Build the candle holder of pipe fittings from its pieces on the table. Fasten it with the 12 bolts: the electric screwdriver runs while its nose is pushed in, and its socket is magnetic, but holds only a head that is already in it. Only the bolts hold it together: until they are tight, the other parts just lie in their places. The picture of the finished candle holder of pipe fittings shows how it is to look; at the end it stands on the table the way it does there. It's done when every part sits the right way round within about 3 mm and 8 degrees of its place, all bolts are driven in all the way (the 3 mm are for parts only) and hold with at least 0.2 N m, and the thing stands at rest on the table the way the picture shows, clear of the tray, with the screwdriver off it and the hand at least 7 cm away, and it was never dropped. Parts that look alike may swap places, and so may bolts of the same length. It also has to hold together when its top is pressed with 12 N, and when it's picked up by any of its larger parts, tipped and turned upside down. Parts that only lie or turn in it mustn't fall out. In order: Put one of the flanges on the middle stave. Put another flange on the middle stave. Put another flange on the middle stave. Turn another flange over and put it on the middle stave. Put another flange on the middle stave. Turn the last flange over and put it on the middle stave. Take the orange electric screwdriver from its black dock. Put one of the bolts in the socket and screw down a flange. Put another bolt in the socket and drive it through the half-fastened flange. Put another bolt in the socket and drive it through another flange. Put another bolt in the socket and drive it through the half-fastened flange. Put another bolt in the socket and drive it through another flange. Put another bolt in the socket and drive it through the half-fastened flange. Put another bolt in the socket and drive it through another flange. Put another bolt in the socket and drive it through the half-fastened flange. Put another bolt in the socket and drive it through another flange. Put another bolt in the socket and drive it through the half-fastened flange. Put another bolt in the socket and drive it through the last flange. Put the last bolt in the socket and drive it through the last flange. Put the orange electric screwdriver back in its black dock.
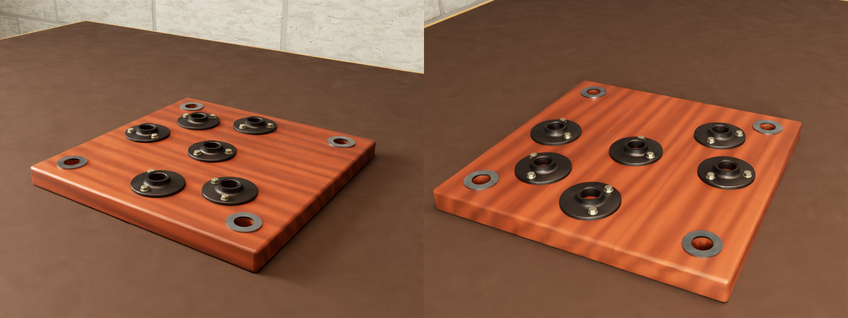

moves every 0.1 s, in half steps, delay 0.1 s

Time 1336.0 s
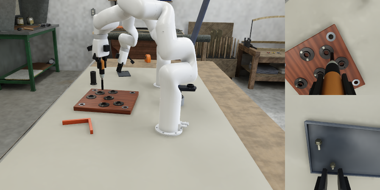C520 R452638766472596492529500404018e493516691 L439596630500600501559499581031e509513553

R502502502 L500504500
R500502500 L500504498
R498502498 L500504500
R498502500 L500502500
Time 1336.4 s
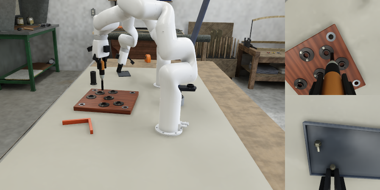C520 R452639766472596492529500404006e492517691 L439597630500600501559499581031e509513553

R500502500
hold
R500502498
R500502498500500500495
hold
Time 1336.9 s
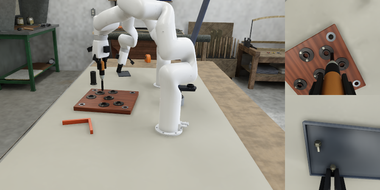C520 R452639766472596492529500404006e492517691 L439598630500600501559499581031e509513553

hold
R500496500
hold
R500502502
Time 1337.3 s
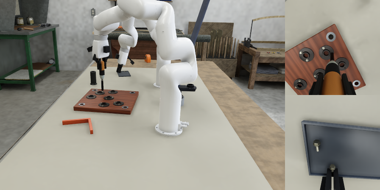C520 R452639765472596492529500404003e492517691 L439598630500600501559499581031e509513553

hold
R500502500
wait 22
R500500500
R500490500 L500502500
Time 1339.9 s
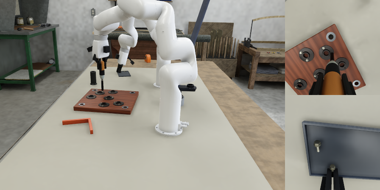C520 R452639766472596492529500404003e492517691 L439598630500600501559499581031e509513553

R500474498 L500508500
R499452490498502498500 L500512498
R499438476495508493500e547470472 L502512498
R500446454492516483500 L502516498
